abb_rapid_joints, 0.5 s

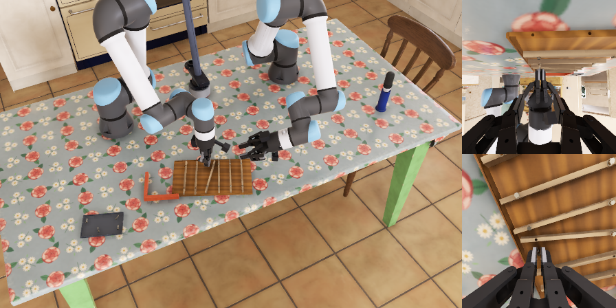R joints 18 13 126 139 90 149, 453 -153 799, 1 0 -100, 75 -66 1, 6. L joints 10 32 105 104 26 54, 512 -17 853, -39 -84 -37, 90 -43 1, 48. Camera 1603 -565 2151, -62 28 -73, 42 91 -1
T_ROB_R: MoveAbsJ [18.0,13.4,125.7,139.1,90.2,149.3], vmax, fine, tool0;
T_ROB_R: g_MoveTo 5.7;
T_ROB_L: MoveAbsJ [10.3,32.3,104.6,104.5,26.4,54.4], vmax, fine, tool0;
T_ROB_L: g_MoveTo 47.8;

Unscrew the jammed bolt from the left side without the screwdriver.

T_ROB_R: MoveAbsJ [17.8,13.3,125.9,139.3,89.9,94.0], vmax, fine, tool0;
T_ROB_R: g_MoveTo 0.0;
T_ROB_L: MoveAbsJ [10.3,32.4,104.6,104.3,26.4,54.3], vmax, fine, tool0;
